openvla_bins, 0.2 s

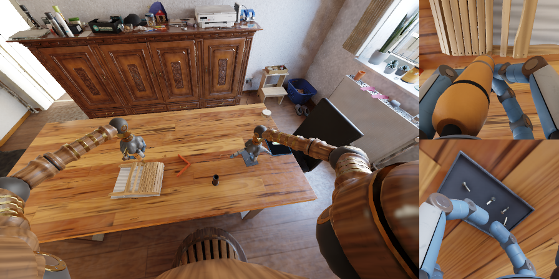R 307 127 1111, 0 61 79, 10 79 -61, 9, tips 0 -15 163, 146 0 158, 0 14 163, -146 0 158. L -453 103 959, 0 61 79, -67 59 -45, 6, tips 0 18 175, 9 -10 171, -6 -8 173, -8 6 172. Base. Camera 989, 0 -61 -79

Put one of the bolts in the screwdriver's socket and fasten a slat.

128 128 128 128 128 128 12 128 128 128 128 128 128 128 128 128 128 128 128 128 128 128 128 128 128 0 128 128 128 128 128 128 128 128 128 128 128 128 128 128 128
